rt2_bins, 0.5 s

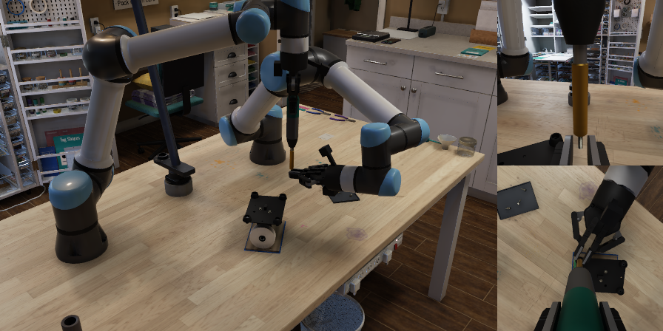R 449 89 411, 0 0 -100, 61 -79 0, 35. L 472 94 194, -97 -18 -17, -19 98 0, 13. Camera 1244 -912 855, -62 64 -45, 72 69 -2

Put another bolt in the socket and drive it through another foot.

0 124 92 128 128 128 128 180 151 151 123 133 104 129 216
